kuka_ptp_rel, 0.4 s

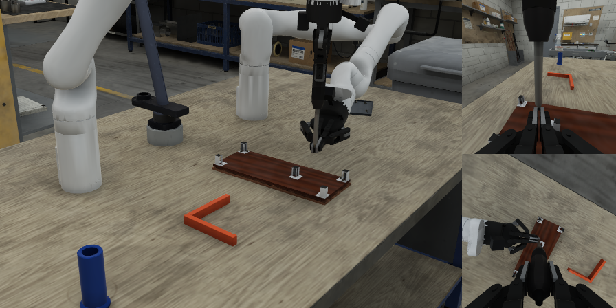R joints 39 33 -6 67 4 80 -17, 462 33 276, 1 1 -100, 46 -89 0, 28. L joints -45 91 -61 126 54 -12 52, 455 57 88, 25 -93 -26, -97 -26 0, 2. Camera 1074 -1027 571, -58 72 -38, 77 63 1

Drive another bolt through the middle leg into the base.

R: PTP_REL {A1 -0.11, A2 0.03, A3 0.00, A4 0.26, A5 0.00, A6 -0.29, A7 0.10}
R: GRIP(0.0)
L: GRIP(0.0)
